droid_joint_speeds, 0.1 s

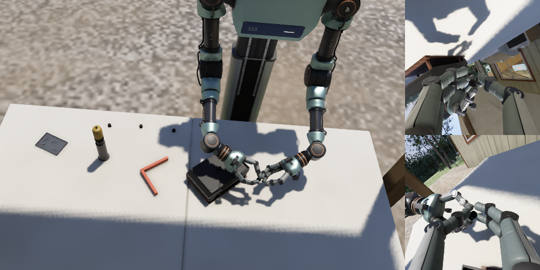R joints 7 -5 65 75 -57 19, 531 0 874, 44 84 -31, 70 -54 -47, 8, tips 0 -12 144, 12 11 146, -12 14 146. L joints 6 0 62 82 -57 135, 524 43 849, 47 -83 -31, 83 29 47, 18, tips 0 18 145, 12 -17 146, -12 -17 147. Torso joints 838. Base. Camera 1279 -284 2164, -59 4 -81, -4 100 7

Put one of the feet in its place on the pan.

[0.16, 0.18, -0.06, -0.08, -0.64, -0.78, 0.96, 0.000, 0.000, 0.000, 0.000, 0.000, 0.000, 0.000, 0.000, 0.000, -0.13, 0.18, 0.19, 0.13, -0.09, 0.06, 0.83, 0.000, 0.017, 0.000, 0.000, 0.000, 0.000, 0.000, 0.000, 0.000, 0.000, 0.000, 0.000, 0.00]
